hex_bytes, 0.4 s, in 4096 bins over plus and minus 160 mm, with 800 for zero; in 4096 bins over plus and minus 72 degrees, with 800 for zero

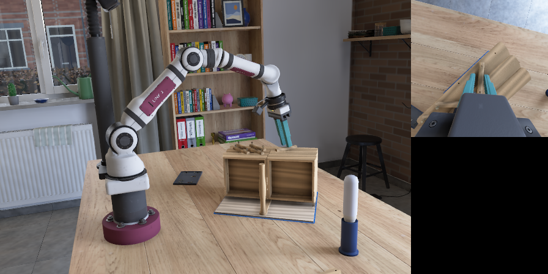R 261 330 1220, 24 97 10, 39 0 -92, 20. Camera 523, -1 23 97, 100 6 0

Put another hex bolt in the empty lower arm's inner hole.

6FB4D76D481A801861BF2
